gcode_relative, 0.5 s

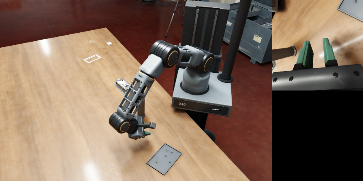R 410 -194 70, -55 47 -69, 84 30 -46, 24. Base. Camera 1202 -32 934, -76 -20 -61, -25 97 0

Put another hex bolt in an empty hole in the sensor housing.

G91 G1 X38.1 Y104.3 Z-2.3 A22.7 B-12.3 C24.9 S24.0
